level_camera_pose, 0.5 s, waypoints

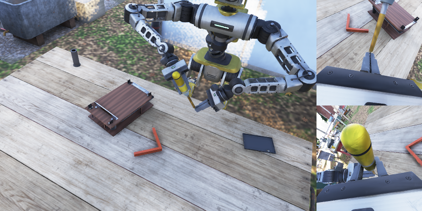R 152 665 787, 41 48 -77, -86 50 -14, 33. L 234 787 794, -74 67 -5, -7 0 100, 2. Base. Camera 921, 4 70 71, 100 -6 0
R538666447541548423414550486033 L559697448426567495493500600002 B500500500

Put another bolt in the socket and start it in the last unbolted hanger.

R538666447541548423414550486024 L558695449426567495493500600000
